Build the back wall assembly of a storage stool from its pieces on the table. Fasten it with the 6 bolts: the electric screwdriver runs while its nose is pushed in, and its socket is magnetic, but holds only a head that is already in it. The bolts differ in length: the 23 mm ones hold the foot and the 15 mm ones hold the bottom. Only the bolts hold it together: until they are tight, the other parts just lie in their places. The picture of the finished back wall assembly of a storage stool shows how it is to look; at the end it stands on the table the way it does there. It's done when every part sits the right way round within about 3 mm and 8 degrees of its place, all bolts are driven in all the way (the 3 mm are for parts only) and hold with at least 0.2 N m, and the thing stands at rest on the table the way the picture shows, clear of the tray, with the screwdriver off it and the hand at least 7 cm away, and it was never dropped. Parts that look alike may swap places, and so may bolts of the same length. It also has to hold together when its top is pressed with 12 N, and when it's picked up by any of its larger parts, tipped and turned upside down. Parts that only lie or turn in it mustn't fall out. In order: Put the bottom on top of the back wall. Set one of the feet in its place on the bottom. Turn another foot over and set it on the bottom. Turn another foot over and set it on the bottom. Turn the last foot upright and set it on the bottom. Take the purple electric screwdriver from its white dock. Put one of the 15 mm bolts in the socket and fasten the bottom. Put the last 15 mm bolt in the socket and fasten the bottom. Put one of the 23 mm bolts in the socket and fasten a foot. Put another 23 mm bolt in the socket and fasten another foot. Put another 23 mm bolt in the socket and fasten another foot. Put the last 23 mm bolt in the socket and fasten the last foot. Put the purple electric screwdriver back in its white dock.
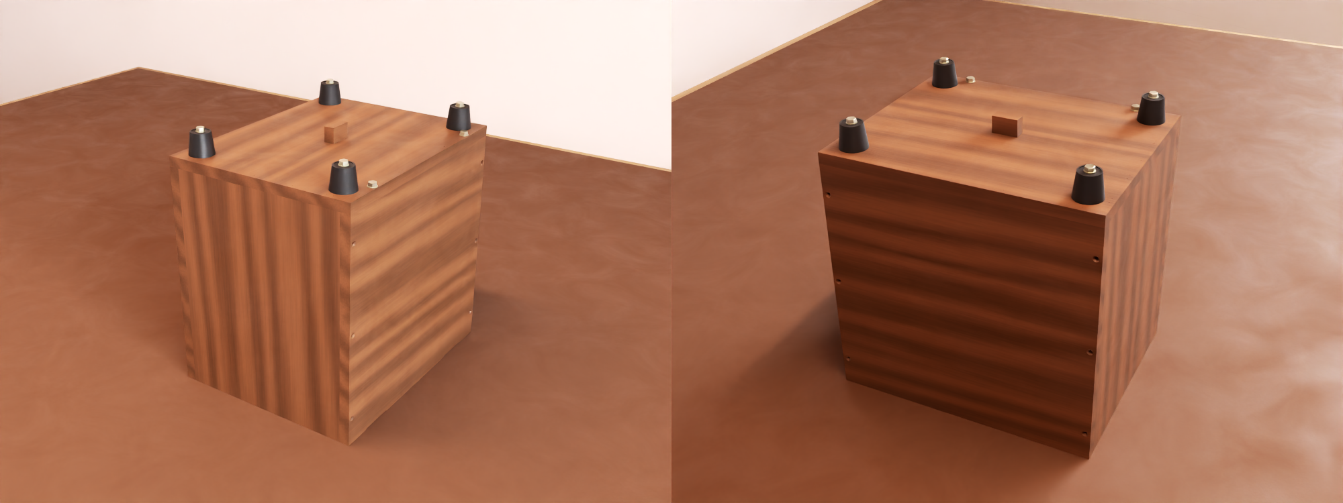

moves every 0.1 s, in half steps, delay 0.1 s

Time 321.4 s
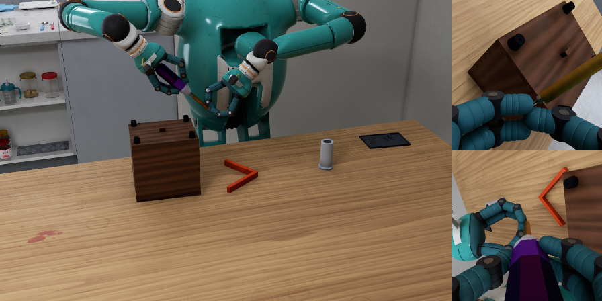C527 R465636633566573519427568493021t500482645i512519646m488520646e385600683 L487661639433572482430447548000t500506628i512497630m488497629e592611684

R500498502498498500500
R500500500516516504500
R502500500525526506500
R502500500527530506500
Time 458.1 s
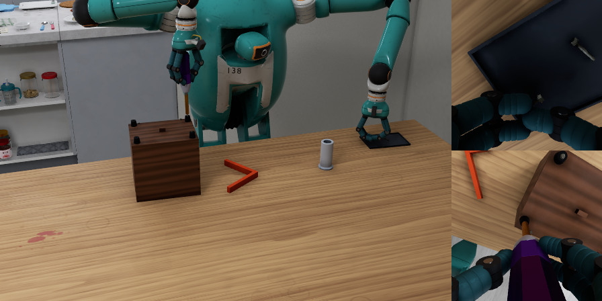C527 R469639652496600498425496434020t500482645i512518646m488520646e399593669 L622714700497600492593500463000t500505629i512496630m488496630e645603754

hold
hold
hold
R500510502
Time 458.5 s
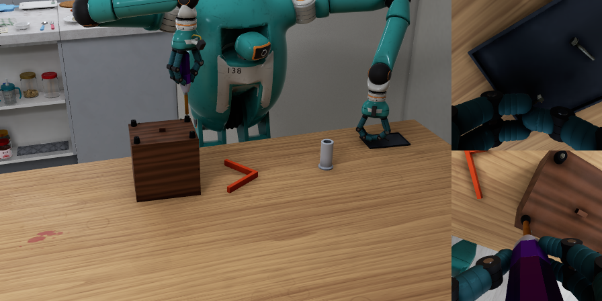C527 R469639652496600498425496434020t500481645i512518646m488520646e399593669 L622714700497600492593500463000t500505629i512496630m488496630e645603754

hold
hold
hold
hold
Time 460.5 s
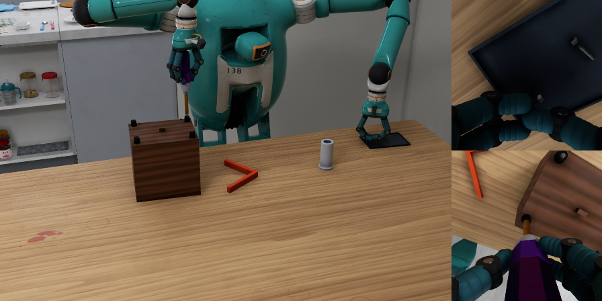C527 R469638652496600499425496433021t500481645i512518646m488520646e400593669 L622714700497600492593500463000t500505629i512496630m488496630e645603754

Ri500480492
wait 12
Rt500527487
hold
hold
hold
hold
R500498500
R498496500
R498492500
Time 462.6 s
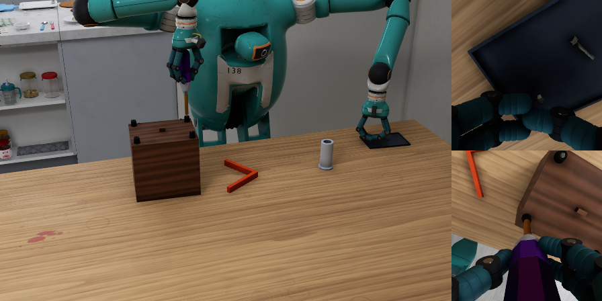C527 R469638652496600499425496434021t500481645i512518646m488520646e400593669 L622714700497600492593500463000t500505629i512496630m488496630e645603754

R500490500
R502492500
hold
hold
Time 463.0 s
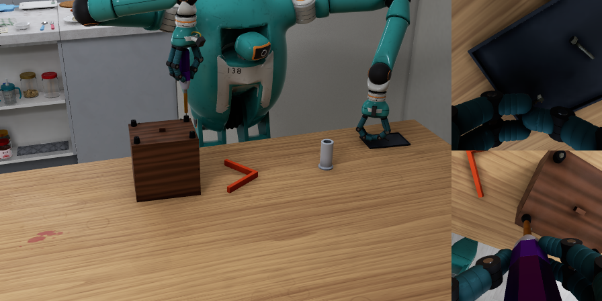C527 R469637652496600499425496434021t500481645i512518646m488520646e400592669 L622714700497600492593500463000t500505629i512496630m488496630e645603754

R500498500
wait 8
R500500502
hold
R500502502
R498504502
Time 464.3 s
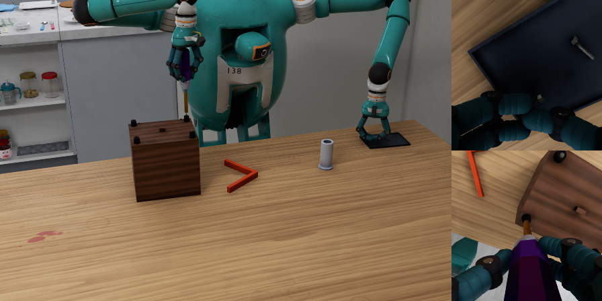C527 R469637652496600499425496433021t500481645i512518646m488520646e400592669 L622714700497600492593500463000t500505629i512496630m488496630e645603754

R498508502
R498510502
R500510502
R500512500
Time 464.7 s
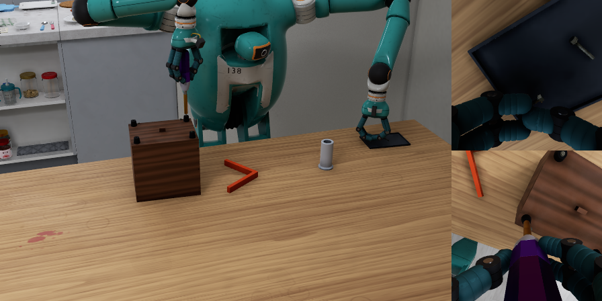C527 R468638652496600499425496434021t500481645i512518646m488520646e399593669 L622714700497600492593500463000t500505629i512496630m488496630e645603754

R500512500
hold
R500510500
hold
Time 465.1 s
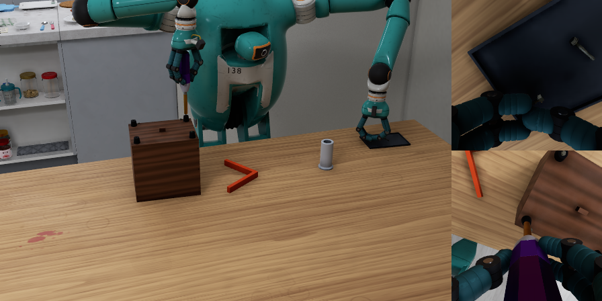C527 R468639652496600498425496434021t500481645i512518646m488520646e399593669 L622714700497600492593500463000t500505629i512496630m488496630e645603754

hold
hold
R498508502
hold
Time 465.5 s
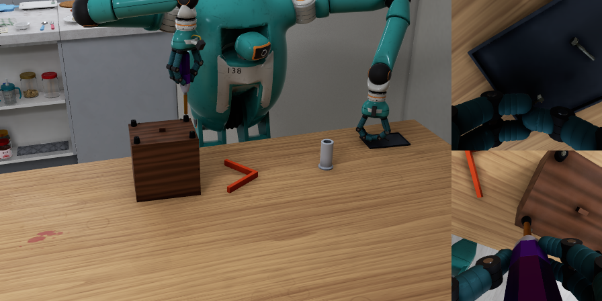C527 R468639652496600498425496434021t500481645i512518646m488520646e399593669 L622714700497600492593500463000t500505629i512496630m488496630e645603754

R500508500
Re500496502
hold
hold
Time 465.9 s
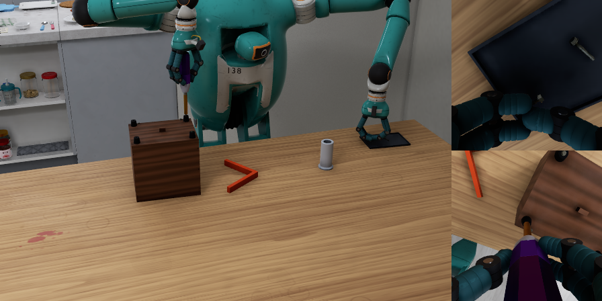C527 R469639652496600498425496434021t500481645i512518646m488520646e399593669 L622714700497600492593500463000t500505629i512496630m488496630e645603754

R500510500
hold
hold
hold
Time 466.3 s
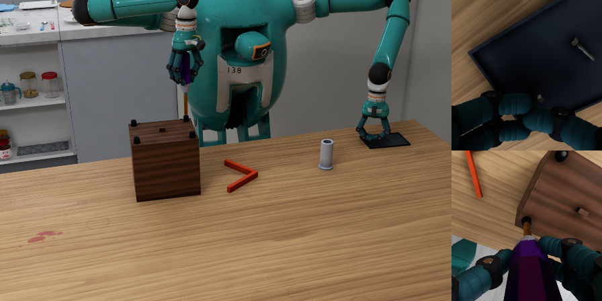C527 R469639652496600498425496434021t500481645i512518646m488520646e399593669 L622714700497600492593500463000t500505629i512496630m488496630e645603754

hold
hold
Ri500480493
hold
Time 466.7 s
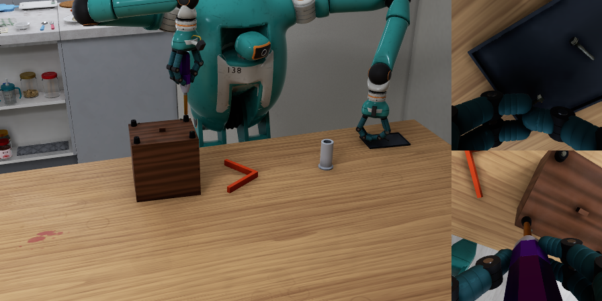C527 R469639652496600498425496434021t500481645i512518646m488520646e399593669 L622714700497600492593500463000t500505629i512496630m488496630e645603754

hold
hold
Ri500480492
hold
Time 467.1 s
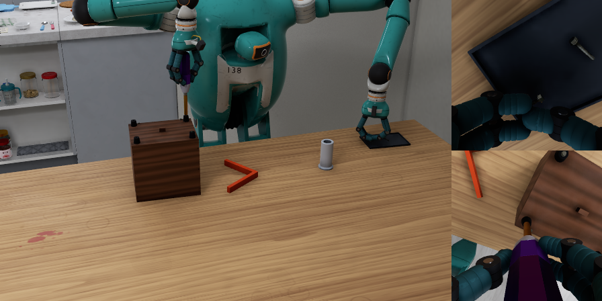C527 R469639652496600498425496434021t500481645i512518646m488520646e399593669 L622714700497600492593500463000t500505629i512496630m488496630e645603754

hold
L496496497500506500500
R498508502 L490490497500512502500
L479480491497524504500
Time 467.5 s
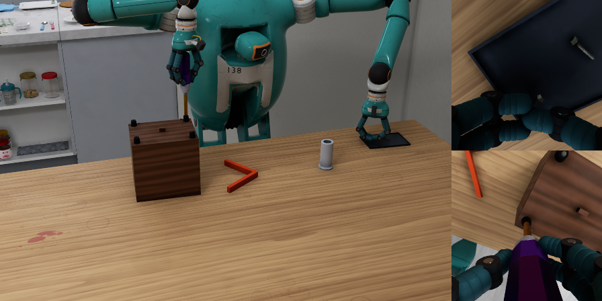C527 R469639652496600498425496434021t500481645i512518646m488520646e399593669 L622714700497600492592500461000t500505629i512496630m488496630e645603754

L464472483495536505500
R500510500 L443462474493546507500
L428456468493554507500
L418456464491558507500e494490467
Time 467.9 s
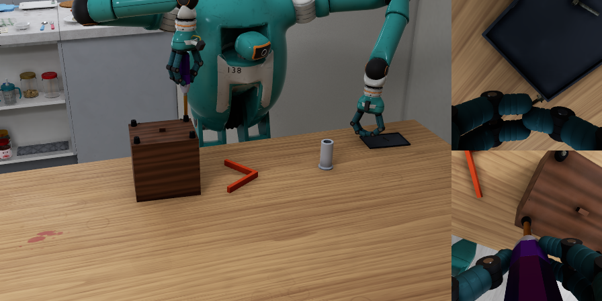C527 R468640652496600498425496434021t500481645i512518646m488520646e399593669 L614708697491599490579501439000t500505629i512496630m488496630e645601753

R498508502 L412458462489558507500
L411460459489558507500
R500508502 L411462457487558508500
R500510502 L411464457485558508500
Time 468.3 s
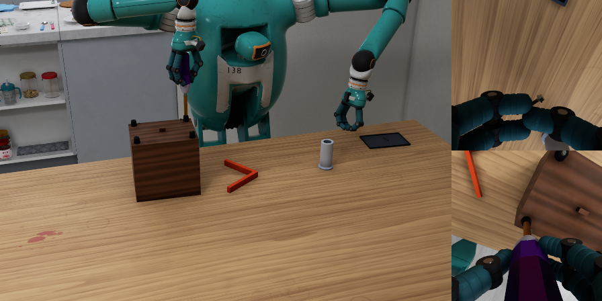C527 R468640652496600498425496434021t500481645i512518646m488520646e399593670 L595698688482598489545498411000t500505629i512496630m488496630e644600745

L411464457483558506500e484498443
L411464457481558505500
L409466457481556507500
R500510500 L409468459479556507500
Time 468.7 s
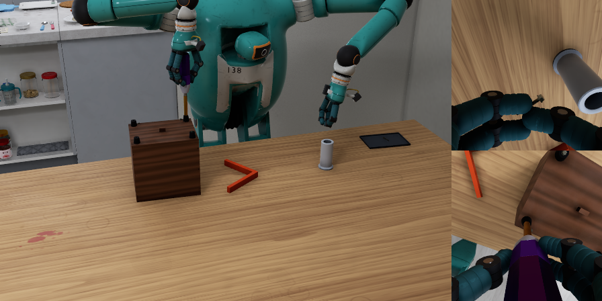C527 R468640652496600498425496434021t500481645i512518646m488520646e399593670 L575690679472595487503487401000t500505629i512496630m488496630e640600732

L409466459477554507500e470498439
L409466457475554505500
L409468455475554505500
L409470455473554504500
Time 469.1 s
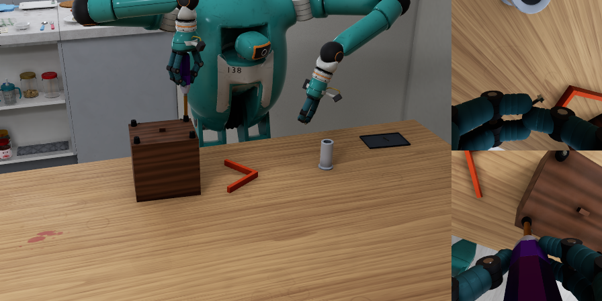C527 R468640652496600498425496434021t500481645i512518646m488520646e399593669 L555683670462591485463471412000t500505629i512496630m488496630e633601719

L414470454471552506500
L414470454469552506500
R498510500 L411472455469552504500e451506445
L409472459467550504500
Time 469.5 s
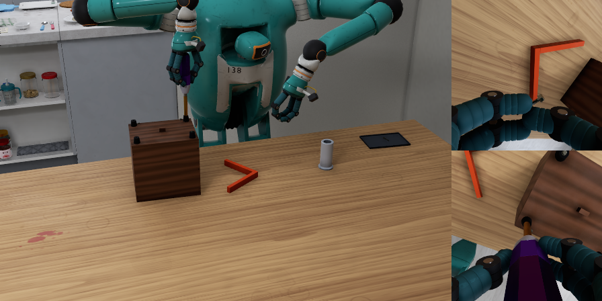C527 R469640652496600498425496434021t500481645i512518646m488520646e399593669 L532675659452586484431451446000t500505629i512496630m488496630e621604703

L410472461467548504500
L409468459465548505500t500497498
L405468459463548505500i500503499m500502499
L405470459461548503500t500496498i500503498e435508459
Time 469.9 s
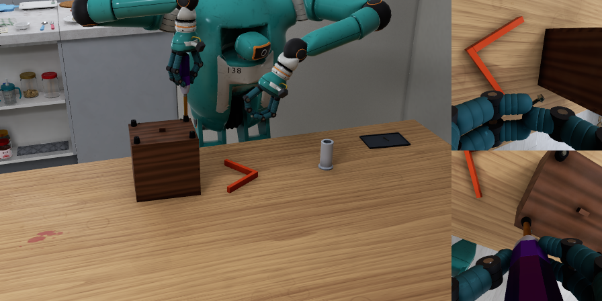C527 R468640652496600498425496434021t500481645i512518646m488520646e399593669 L512669650443580483420441488000t500505629i512496630m488496630e609607693

L409472457461546503500m500503499
R500510502 L421474461463542503500i500503498
L436478469465536503500
L453484475471528502500m500502499
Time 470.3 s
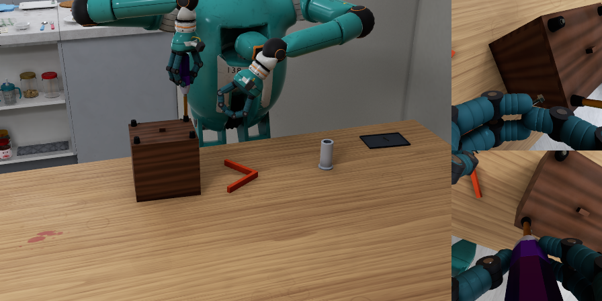C527 R468641652496600498425496434021t500481645i512518646m488520646e399593669 L495663643436575482423442527000t500505629i512496630m488497630e598609687

L468492483480520501500
L483496492490510501500
L494498497496502501500
hold
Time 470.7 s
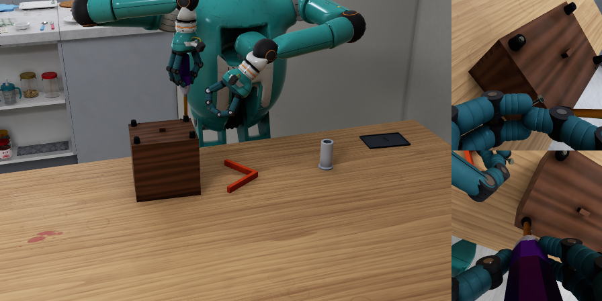C527 R468641652496600498425496434021t500481645i512518646m488520646e399593669 L487661639433572481430447547000t500505629i512496630m488497630e592611685

hold
L500502500500500500500
hold
hold
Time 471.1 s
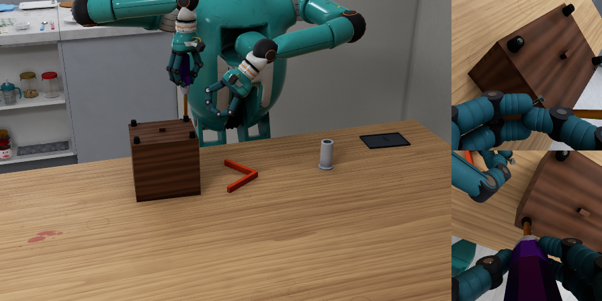C527 R468641652496600498425496433021t500481645i512518646m488520646e399593669 L487661639433571480430447548000t500505629i512496630m488497630e592611685

L500500498
hold
L500500500
hold
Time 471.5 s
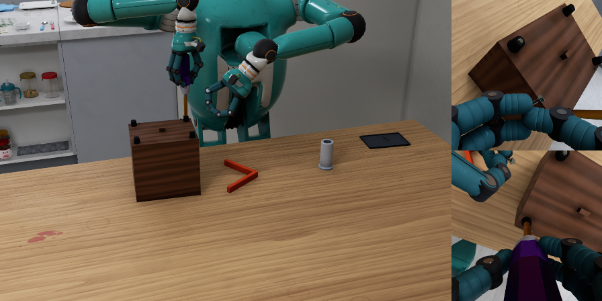C527 R468641652496600498425496434021t500481645i512518646m488520646e399593669 L487661639433571481430447548000t500505629i512496630m488497630e592611685

hold
hold
hold
hold
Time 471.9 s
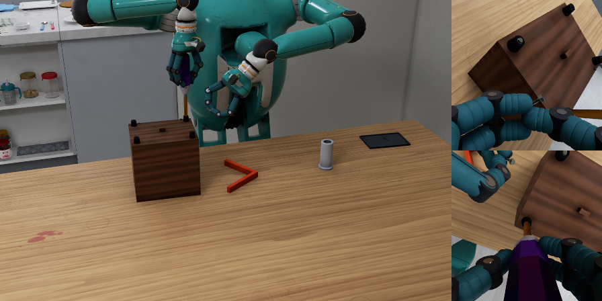C527 R468641652496600498425496434021t500481645i512518646m488520646e399593669 L487661639433571481430447548000t500505629i512496630m488497630e592611685

hold
hold
hold
hold
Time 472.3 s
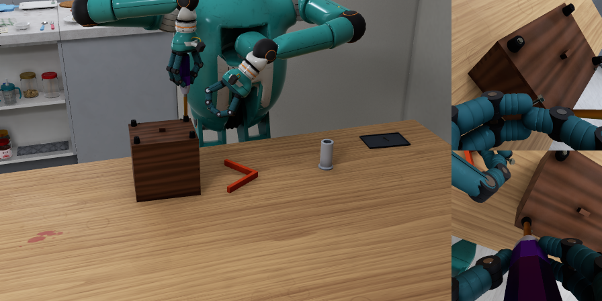C527 R468641652496600498425496434021t500481645i512518646m488520646e399593669 L487661639433571481430447548000t500505629i512496630m488497630e592611685

hold
hold
hold
hold
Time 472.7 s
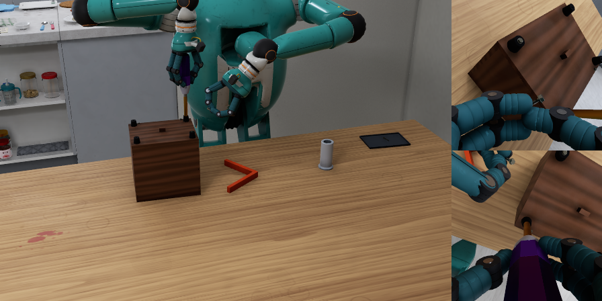C527 R468641652496600498425496434021t500481645i512518646m488520646e399593669 L487661639433571481430447548000t500505629i512496630m488497630e592611685

hold
hold
hold
hold
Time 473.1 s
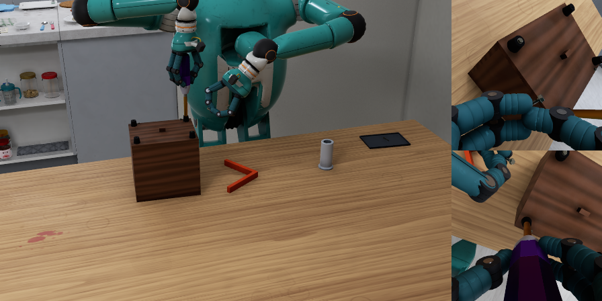C527 R468641652496600498425496434021t500481645i512518646m488520646e399593669 L487661639433571481430447548000t500505629i512496630m488497630e592611685

hold
hold
hold
hold
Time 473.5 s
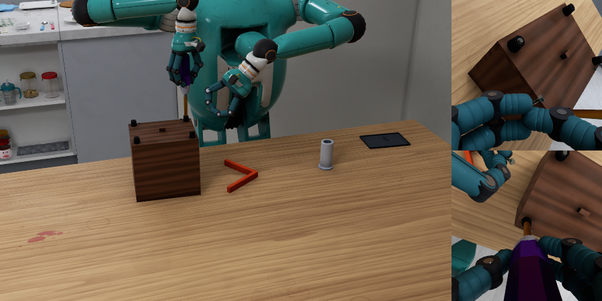C527 R468641652496600498425496434021t500481645i512518646m488520646e399593669 L487661639433571481430447548000t500505629i512496630m488497630e592611685

hold
hold
hold
hold
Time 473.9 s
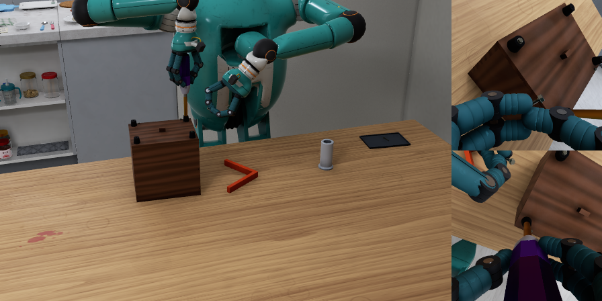C527 R468641652496600498425496434021t500481645i512518646m488520646e399593669 L487661639433571481430447548000t500505629i512496630m488497630e592611685

hold
hold
hold
hold
